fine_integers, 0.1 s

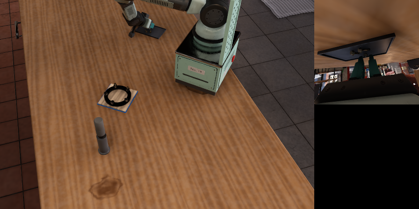R 416 -248 787, -7 -74 -67, 100 -10 0, 17. Camera -339 1163 1928, 30 -59 -75, -89 -45 0
41634,-24817,78721,18226,16483,-8105,1713

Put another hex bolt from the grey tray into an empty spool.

41671,-24807,78353,18229,16484,-8091,1714
